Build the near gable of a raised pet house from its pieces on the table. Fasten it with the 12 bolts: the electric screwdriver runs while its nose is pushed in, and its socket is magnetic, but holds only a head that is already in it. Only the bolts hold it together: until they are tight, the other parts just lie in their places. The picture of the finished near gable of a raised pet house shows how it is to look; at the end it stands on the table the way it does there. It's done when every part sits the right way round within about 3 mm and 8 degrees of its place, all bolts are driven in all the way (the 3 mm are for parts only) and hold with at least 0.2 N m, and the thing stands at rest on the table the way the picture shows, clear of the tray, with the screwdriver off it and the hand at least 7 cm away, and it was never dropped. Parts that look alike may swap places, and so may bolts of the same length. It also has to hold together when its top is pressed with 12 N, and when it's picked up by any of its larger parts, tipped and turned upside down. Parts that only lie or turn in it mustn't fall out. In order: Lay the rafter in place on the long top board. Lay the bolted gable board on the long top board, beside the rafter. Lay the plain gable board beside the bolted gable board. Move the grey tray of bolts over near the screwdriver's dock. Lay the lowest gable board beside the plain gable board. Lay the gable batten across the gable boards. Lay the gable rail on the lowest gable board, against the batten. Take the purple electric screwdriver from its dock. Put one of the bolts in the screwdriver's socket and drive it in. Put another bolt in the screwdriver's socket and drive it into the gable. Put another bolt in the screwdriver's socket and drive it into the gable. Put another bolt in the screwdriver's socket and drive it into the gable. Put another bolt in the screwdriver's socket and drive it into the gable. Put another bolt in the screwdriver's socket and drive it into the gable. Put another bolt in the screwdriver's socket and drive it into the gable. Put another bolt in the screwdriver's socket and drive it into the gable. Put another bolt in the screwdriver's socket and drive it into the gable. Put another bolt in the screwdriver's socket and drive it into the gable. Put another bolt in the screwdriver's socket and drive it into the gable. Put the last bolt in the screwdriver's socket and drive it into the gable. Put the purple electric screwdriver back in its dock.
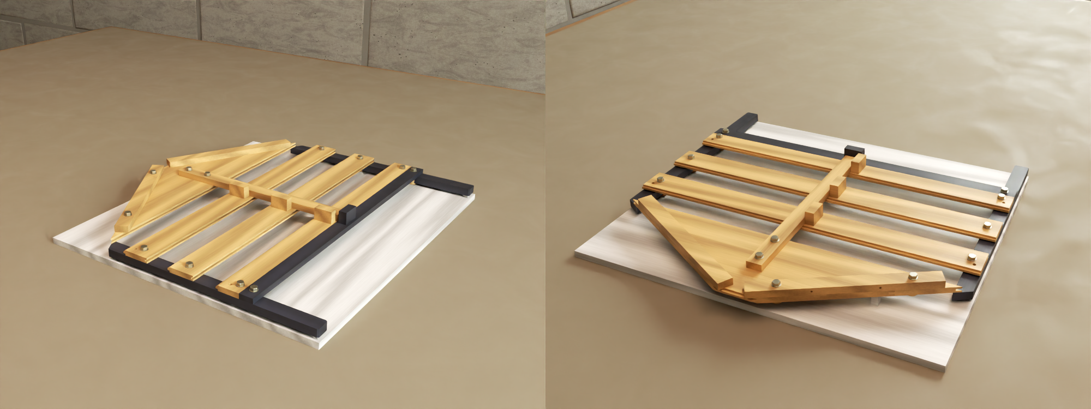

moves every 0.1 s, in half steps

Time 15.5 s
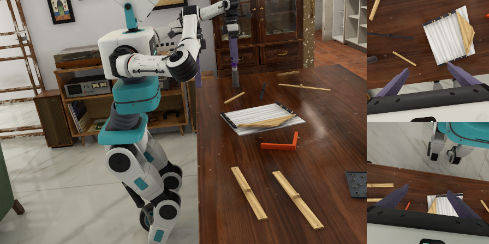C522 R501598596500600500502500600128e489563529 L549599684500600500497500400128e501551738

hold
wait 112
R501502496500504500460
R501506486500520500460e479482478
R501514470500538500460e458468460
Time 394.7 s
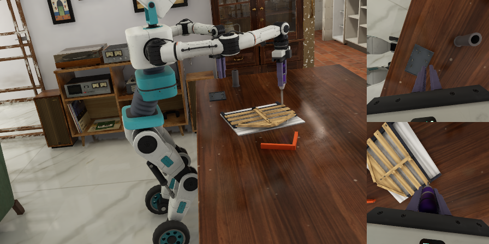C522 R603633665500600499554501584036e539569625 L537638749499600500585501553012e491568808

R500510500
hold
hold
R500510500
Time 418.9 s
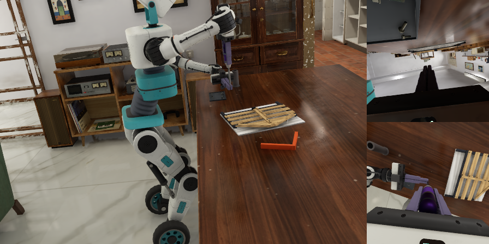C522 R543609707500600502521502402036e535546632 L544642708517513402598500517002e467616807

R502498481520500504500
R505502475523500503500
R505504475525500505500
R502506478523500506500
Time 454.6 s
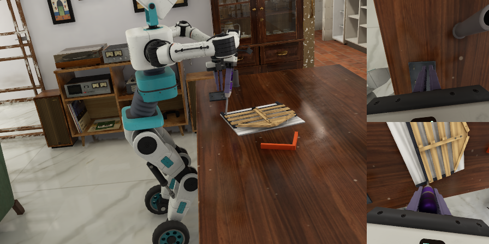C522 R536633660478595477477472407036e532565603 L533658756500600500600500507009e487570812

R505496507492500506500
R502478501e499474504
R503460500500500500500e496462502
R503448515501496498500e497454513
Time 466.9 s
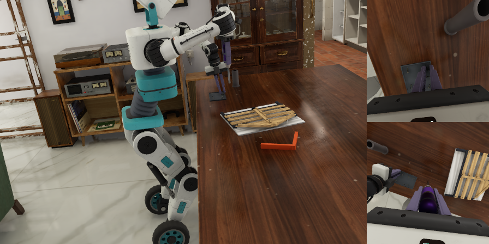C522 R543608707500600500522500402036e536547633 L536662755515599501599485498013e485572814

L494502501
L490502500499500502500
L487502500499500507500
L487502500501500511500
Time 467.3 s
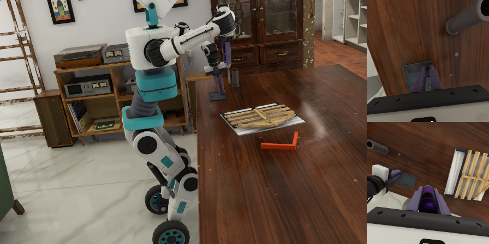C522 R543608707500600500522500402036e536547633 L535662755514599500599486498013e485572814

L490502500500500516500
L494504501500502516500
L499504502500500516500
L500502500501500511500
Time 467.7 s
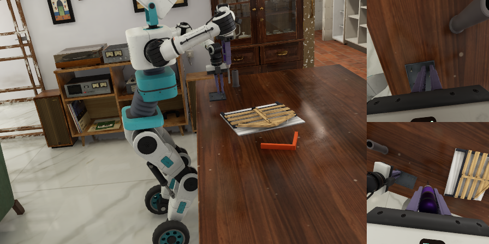C522 R543608707500600500522500402036e536547633 L534663755502600500600498498013e488572811

hold
hold
hold
hold
L500500500500500500494
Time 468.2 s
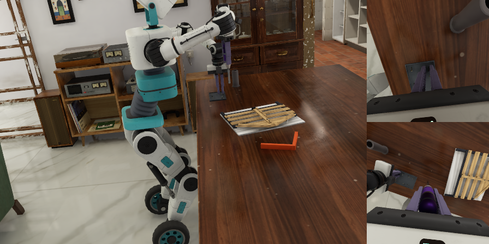C522 R543608707500600500522500402036e536547633 L534663755500600501600500497013e489572811

hold
hold
hold
hold
L500500500500500500497
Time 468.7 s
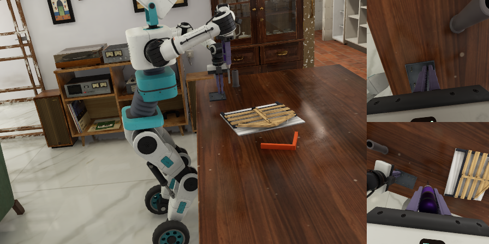C522 R543608707500600500522500402036e536547633 L534663755500600501600500497006e489572811

hold
hold
L500500500500500500506
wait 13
L500498500e500492500
hold
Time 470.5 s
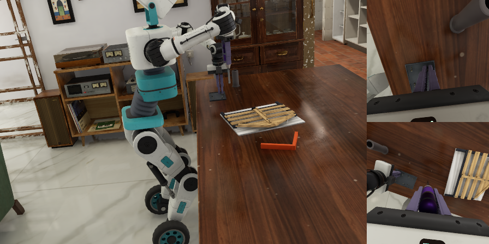C522 R543608707500600499522500402036e536547633 L534663755500600501600500497006e489572811

L498498499
L497500497
L498500496
L497500495
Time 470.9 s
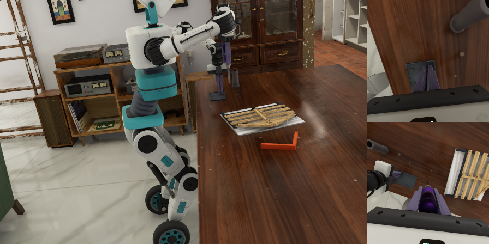C522 R543609707500600500522500402036e536547633 L533663755500600501600500497006e489571810

hold
L498500496
hold
L498500499500500500514
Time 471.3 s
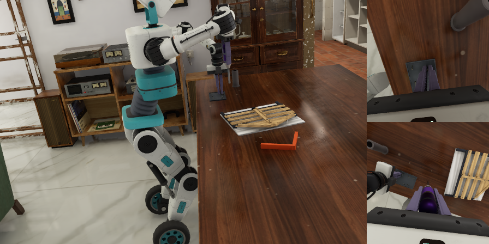C522 R543608707500600500522500402036e536547633 L533663754500600501600500497006e489571810

L500500500500500500506
hold
hold
hold
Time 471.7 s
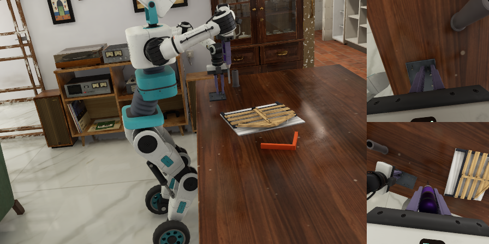C522 R543608707500600500522500402036e536547633 L533663754500600501600500497020e489571810

hold
hold
hold
hold
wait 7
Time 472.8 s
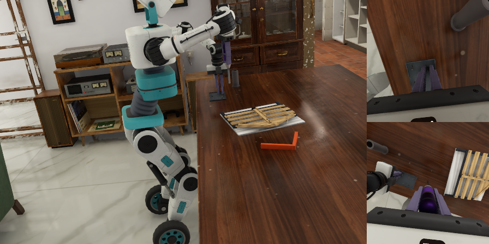C522 R543608707500600500522500402036e536547633 L533663754500600501600500497012e489571810

L500496500500500500497
L500486500500500500507
L499480504
L500482513
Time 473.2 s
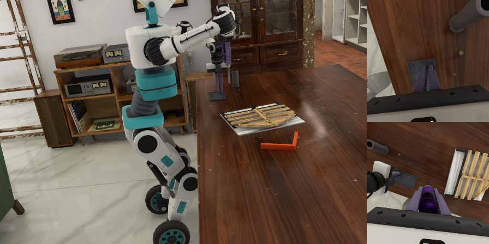C522 R543608707500600500522500402036e536547633 L533660754500600501600500497008e489570811

L500488513
L501494506
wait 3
L499500502
hold
hold
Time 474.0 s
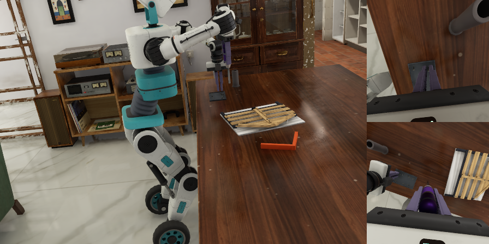C522 R543608707500600500522500402036e536547633 L533659756500600501600500497009e488569812

hold
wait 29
L503504500499510502500
L504512501499520502500
L502514501500518500500
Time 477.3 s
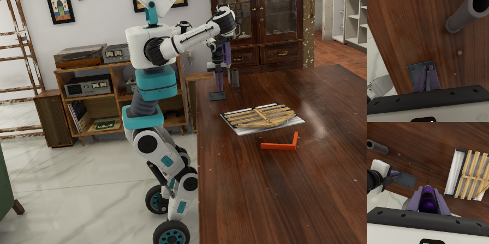C522 R543608707500600500522500402036e536547633 L533660756499600500599501488009e488570811

L500514500
L500510500
L500508500
L500506500
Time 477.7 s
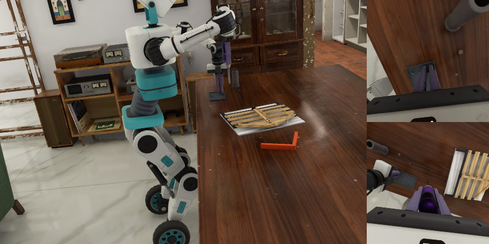C522 R543608707500600500522500402036e536547633 L533663756499600500599501486009e488571811

L500506500
L500504500
L500502500500500500496
hold
hold
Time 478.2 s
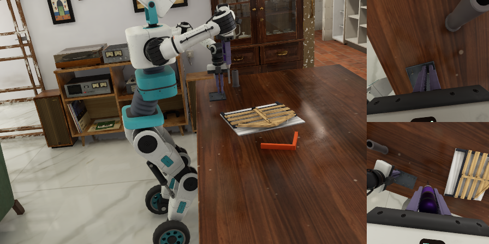C522 R543608707500600500522500402036e536547633 L534663756499600500599501486002e488572811

L497502500500500500497
hold
hold
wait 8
L500500500
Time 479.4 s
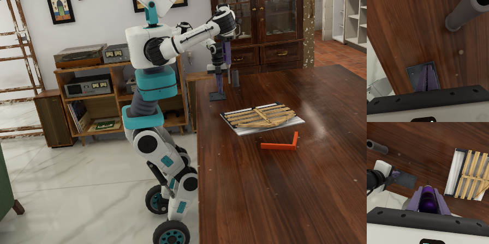C522 R543608707500600500522500402036e536547633 L533663756500600500599500486002e488572811

L500486500
L500468497
L504460485494494501500
L507464469486488501500
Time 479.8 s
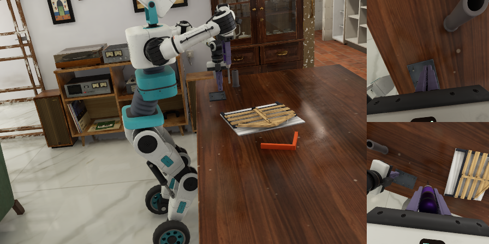C522 R543608707500600500522500402036e536547633 L534658755499600499599500488002e488570811

L514468439473476501500
L522470407460466501500
L527472393453464498500e499520502
Re500500497 L529474395448466494500
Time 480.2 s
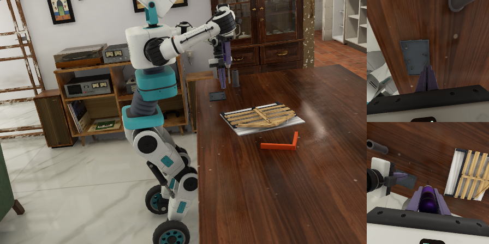C522 R543609707500600500522500402036e536547633 L538651737502596473599501510002e488572811

L526476405442474492500
L521478414436482487500
L514486426430492484500
L508484439424500482500
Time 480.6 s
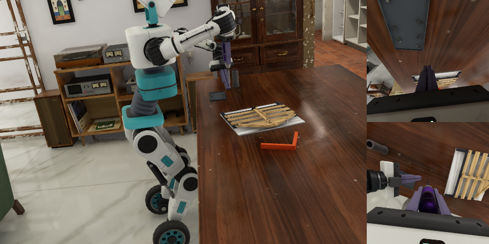C522 R543609707500600500522500402036e536547633 L543646718515573434597502523002e481583815

L505484453423504481500
L503486461424506482500
L502488468436506484500
L502490478450504488500
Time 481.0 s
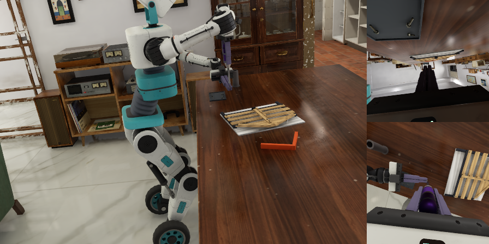C522 R543608707500600500522500402036e536547633 L544643709517527405598501518002e469609812

L500494487469502493500
hold
L498500499498500499500
hold
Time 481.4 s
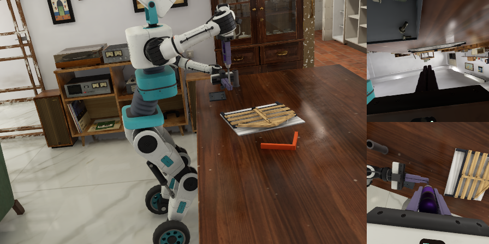C522 R543608707500600500522500402036e536547633 L544642707517513402598500517002e467616807

hold
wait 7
R501498498503500500500
R502498491512500502500
R504500480520500504500
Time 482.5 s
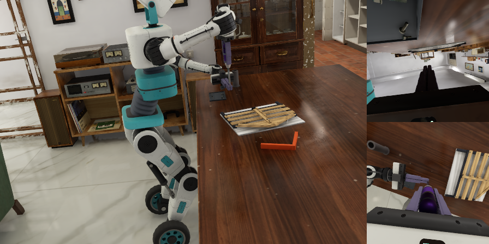C522 R543609707499600503522503402036e536548630 L544642707517513402598500517002e467616807

R506504471526500506500
R507508469529500506500
R506510471529500506500 L500498500
R504510473527500504500
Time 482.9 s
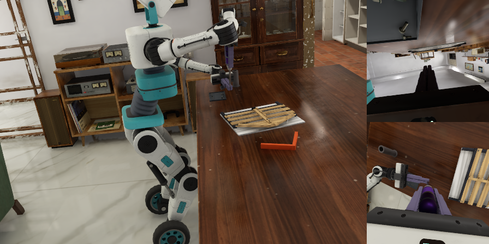C522 R544610700496597525521525405036e534555611 L544642707517513402598500517002e467616808

R502508481519500505500
R500506490510500503500
R500504497
R500504500
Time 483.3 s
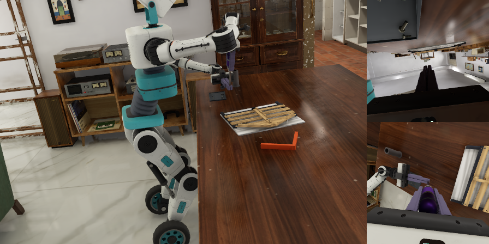C522 R545612698493594534521535408036e531560602 L544642707517513402598500517002e467616808

R499504502500500500500
hold
R499500502
R499500504498500499500
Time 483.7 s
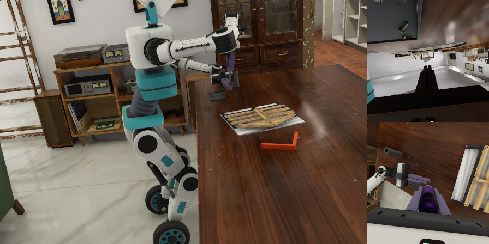C522 R545613698494594534520535408036e531560603 L544642707517514402598500517002e467616808

R497498513491500498500
R496496520483498496500
R494496526474492494500
R494496529471482492500
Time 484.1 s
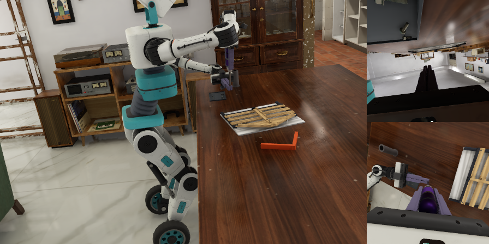C522 R544612701496598521524521405036e535555614 L544642707517514402598500517002e467616808

R496498527473464489500
R497500523478444490500
R499500514485430493500
R499500507491422495500
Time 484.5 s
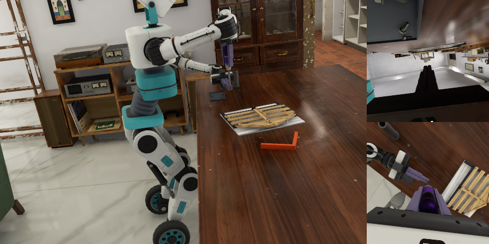C522 R543611706499600502559502420036e537551631 L544642707517514402598501517001e467616808

R502502501497418497500
R503502500498418499500
R503502500500422500500
R501502498500426500500
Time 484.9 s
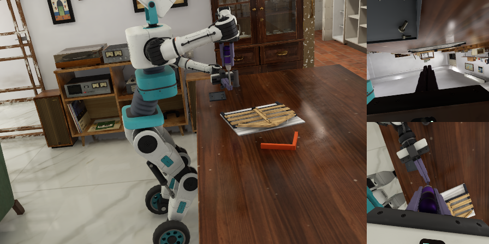C522 R544612707500600499595500468036e537553633 L544642707517514402598500517002e468616808

R501500498500434500500e500502497
R501498498500444500500
R502498501500464500500
R502498501500484500500
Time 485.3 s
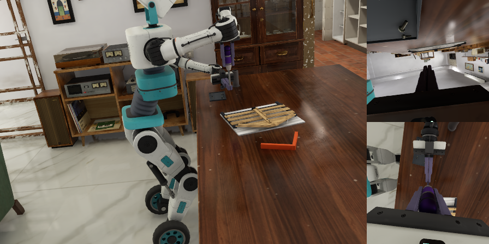C522 R544612707499600499600501509036e538554633 L544642707517514402598500517002e467616808

R500498500500494500500
hold
R500500500
hold
hold
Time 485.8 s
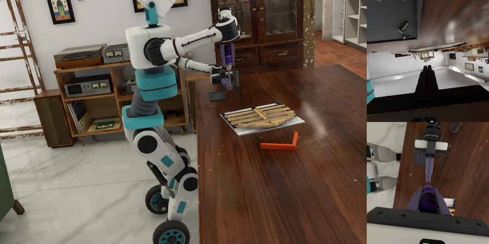C522 R544612707499600499599501511036e538554633 L544642707517513402598500517002e467616808

L500500500498500499500
R500498500
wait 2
R500496500
R500494500
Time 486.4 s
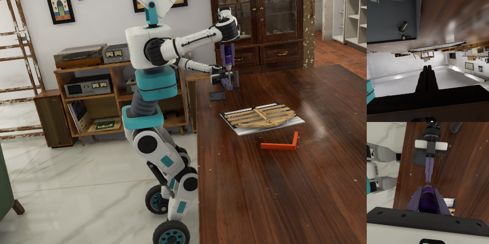C522 R544612707499600499599501511036e538554633 L544642707517513402598500517002e467616807

R500492500
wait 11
L499504502502500501514
L499504502502500501510
hold
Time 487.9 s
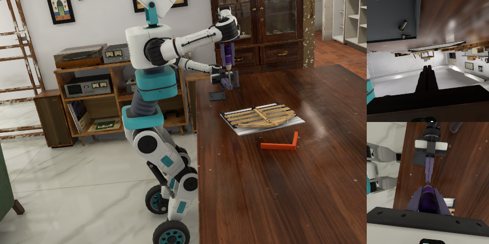C522 R544611707499600499599501511036e538554633 L544641707517512402598500517002e467616807

hold
hold
hold
hold
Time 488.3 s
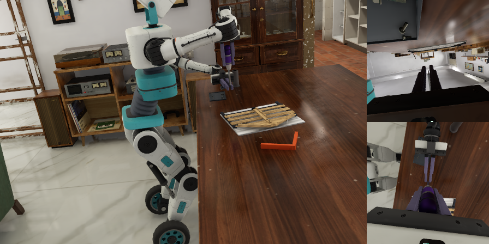C522 R544611707499600499599501511036e538554633 L544642707517513402598500517012e467616807

R501490498 L498500509503500500500
R504478495500498500500 L496500520507500501500
R519480487500490500500 L497506526528498507500
R540494473500482500500 L500512528554494510500
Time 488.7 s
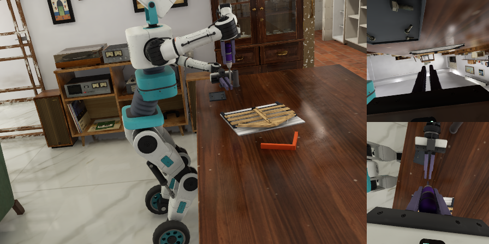C522 R546608706500600499599501515036e537553632 L543643711517523404598501518012e467611811

R557506461500476500500 L503514531567494513500
R566512453501472498500 L502514533570494516500
R570514449501470498500 L499514533570498516500
R575516445500468500500 L496514533570510513500
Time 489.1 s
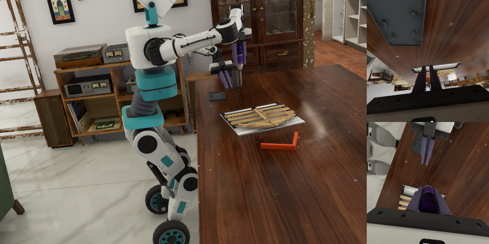C522 R560610696500600500594500534036e537556625 L543646717515568428598501522012e479586816

R582518443498464499500 L493512533563528508500
R584518442498464499500 L492510529552548503500
R582516443498464499500 L486508520540568502500
R582516443501464498500 L484508513530584498500e559480437
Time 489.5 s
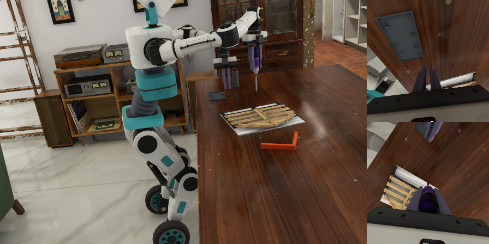C522 R578615684499600499581501558036e537559622 L541648723495591460599500487012e494576805

R582518443501464498500e500506500 L484508510521594494500
R584516444500464497500 L485508509516596490500
R580514449500464497500 L487508510514596486500
R568522455498470499500 L488512511513598484500
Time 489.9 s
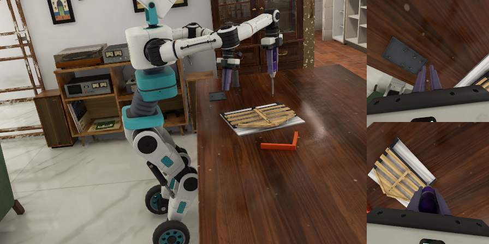C522 R596619671499600499563501578036e538561624 L538650725481597483566500425012e502573794

R553526466498478499500 L494506511511598483500
R530530483500488497500 L494506511507598482500
R511526496 L495506509502598481500
R502512501 L496506505500596482500
